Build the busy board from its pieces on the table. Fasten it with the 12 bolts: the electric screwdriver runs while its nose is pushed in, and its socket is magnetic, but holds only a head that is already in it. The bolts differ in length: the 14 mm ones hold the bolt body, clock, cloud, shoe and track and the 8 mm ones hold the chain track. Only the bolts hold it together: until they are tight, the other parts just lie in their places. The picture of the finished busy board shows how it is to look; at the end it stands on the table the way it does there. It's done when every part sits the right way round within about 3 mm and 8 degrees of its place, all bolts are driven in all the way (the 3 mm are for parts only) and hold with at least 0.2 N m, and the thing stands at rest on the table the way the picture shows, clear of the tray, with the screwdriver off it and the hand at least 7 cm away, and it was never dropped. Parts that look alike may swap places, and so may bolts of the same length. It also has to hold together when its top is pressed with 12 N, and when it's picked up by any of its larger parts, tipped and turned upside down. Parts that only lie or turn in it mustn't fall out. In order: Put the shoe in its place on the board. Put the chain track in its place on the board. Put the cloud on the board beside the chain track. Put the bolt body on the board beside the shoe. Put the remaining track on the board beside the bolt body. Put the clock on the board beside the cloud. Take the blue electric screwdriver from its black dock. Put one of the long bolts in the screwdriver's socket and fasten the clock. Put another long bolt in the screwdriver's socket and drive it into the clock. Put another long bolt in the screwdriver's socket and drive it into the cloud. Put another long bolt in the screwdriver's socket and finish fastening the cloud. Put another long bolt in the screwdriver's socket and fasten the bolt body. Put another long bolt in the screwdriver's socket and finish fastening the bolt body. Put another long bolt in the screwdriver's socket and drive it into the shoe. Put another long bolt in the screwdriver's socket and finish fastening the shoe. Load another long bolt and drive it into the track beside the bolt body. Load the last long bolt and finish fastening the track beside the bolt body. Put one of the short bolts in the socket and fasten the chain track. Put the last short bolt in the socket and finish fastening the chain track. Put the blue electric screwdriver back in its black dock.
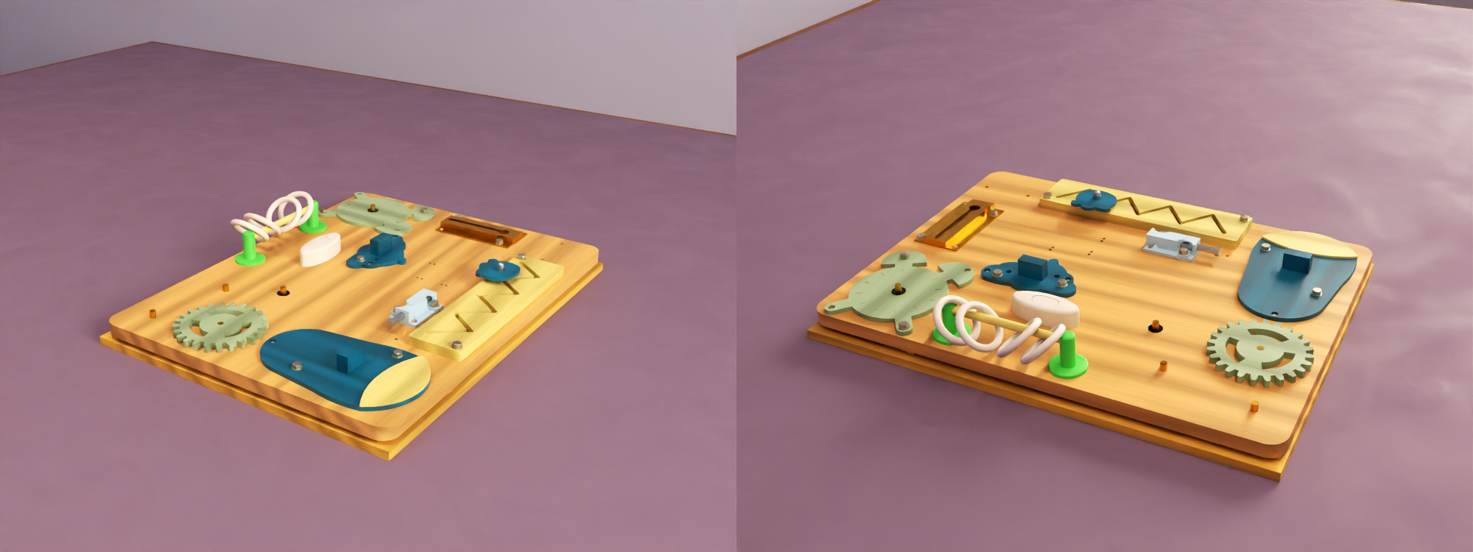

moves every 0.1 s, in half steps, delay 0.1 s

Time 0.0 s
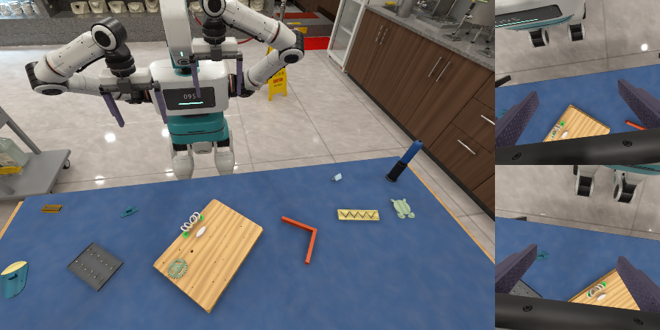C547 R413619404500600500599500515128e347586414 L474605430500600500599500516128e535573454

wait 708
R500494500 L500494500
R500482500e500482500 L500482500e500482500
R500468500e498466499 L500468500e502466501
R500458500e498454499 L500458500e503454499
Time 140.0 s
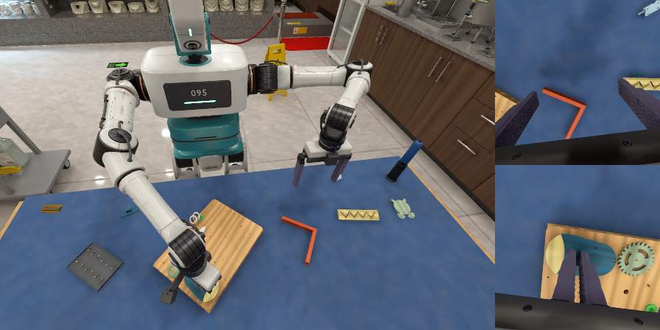C547 R467688298499600500417500556007e419599352 L558653372500600500599500515128e593589438

R500506500
R498502499
R498504499
R500504500
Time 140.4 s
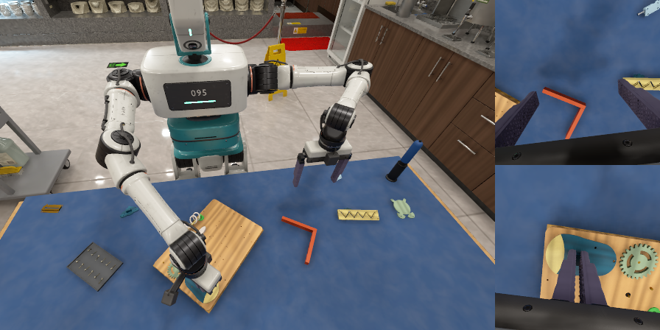C547 R467689298499600500417500556007e419600352 L558653372500600500599500515128e593589438

R500504500
R500504500
R500504500
hold
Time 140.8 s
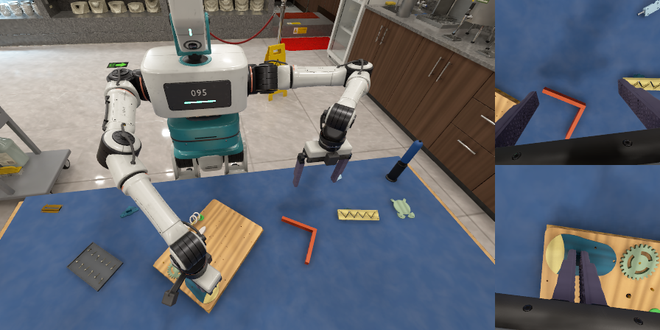C547 R467689298499600500417500556007e419600352 L558653373500600500599500515128e593589438

R500504500
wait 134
R500502500
R500498500500500500514
R500498500500500500511
hold
hold
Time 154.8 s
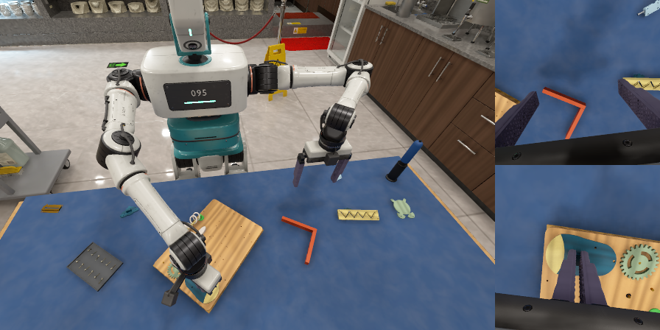C547 R467689298500600500417500556007e419600352 L558653372500600500599500515128e593589438

hold
hold
R500498500
R500490500
R497482501500498500500
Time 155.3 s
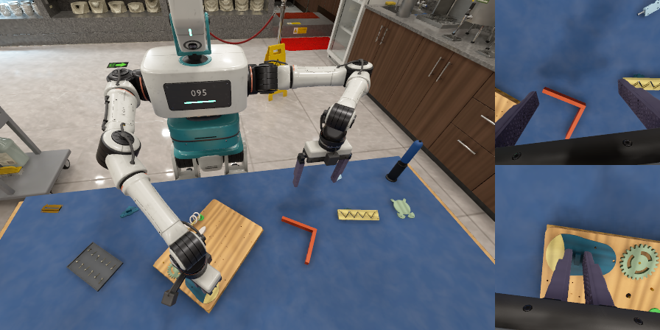C547 R467689298499600500417500556018e419599352 L558653372500600500599500515128e593589438

R483472508500494500500
R463468517500486500500
R432480528502474501500
R411494538502466501500e397450493
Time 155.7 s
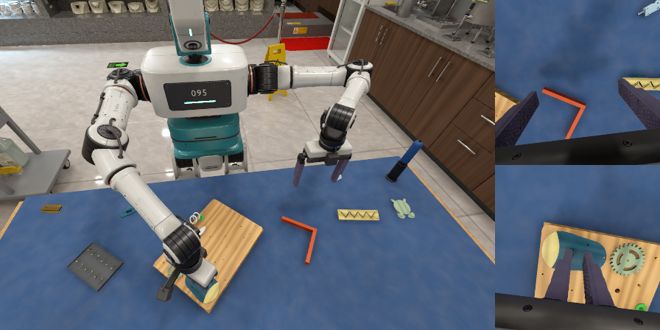C547 R461683300499600499413500549018e406590350 L558653372500600500599500515128e593589438

R402498544502464501500
R400498548503462499504
R403500547503462499500
R406498546503462499500e397490524
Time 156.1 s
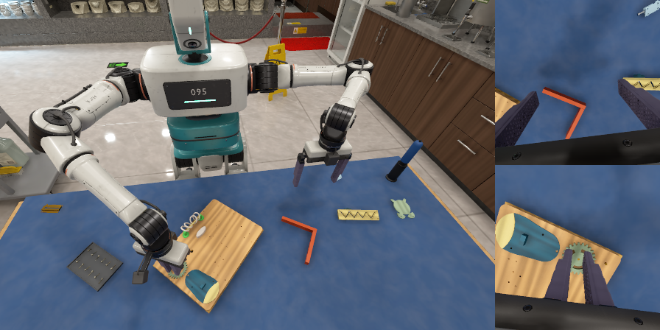C547 R440682310499600499403500523018e382582351 L558653373500600500599500515128e593588439

R404498545502462501500
R402498541502462501500
R404500543502462501500e401514543
R405502544503462502500
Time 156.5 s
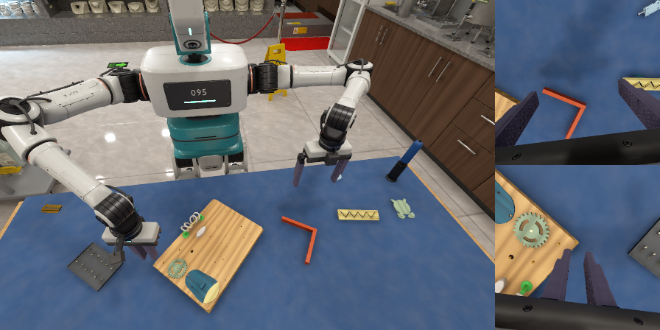C547 R419682319500600499400500493022e360582360 L558653372500600500599500515128e593588439

R402502544502462501500e410522559
R402498544502464501508e408530569
R404498545502464501500
R404498543502462501500
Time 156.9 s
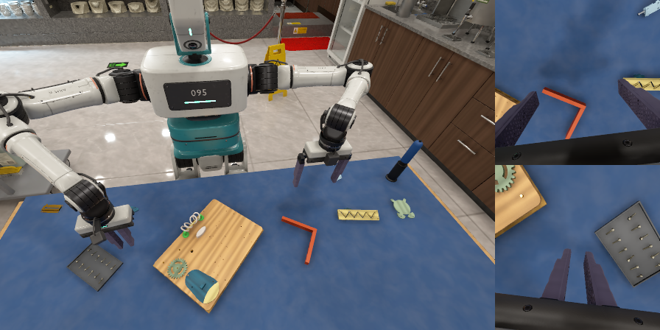C547 R397682329500600499406500465022e339588375 L558653372500600500599500515128e593588439

R405498544502462501500
R404498545502462501500e439532591
R401500543501462503500 Le501504498
R401502543501462503500
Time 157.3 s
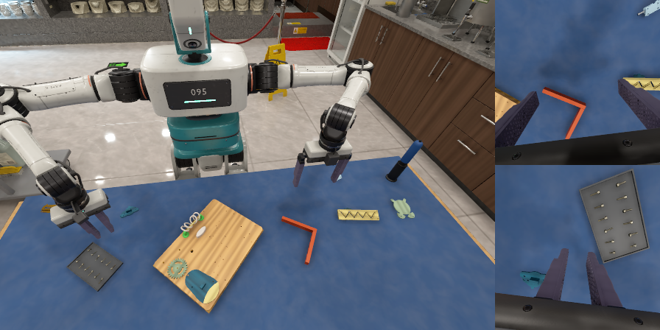C547 R376681339500600499420499440030e326593396 L558653372500600500599500515128e593589438

R404500543502462501500
R405500544502462501500e476536596
R404500543502462501500
R402498544502462501500
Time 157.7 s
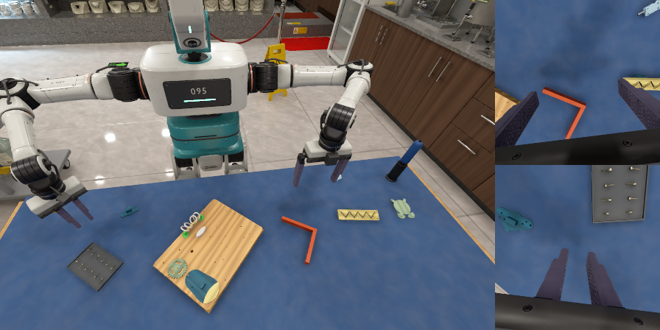C547 R355682349500600499441499419030e320601417 L558653373500600500599500515128e593590438

R402498544502462501500e497528582
R402500544502462501500 Le500492500
R405500541500462500500e507520564
R404500543499462502500
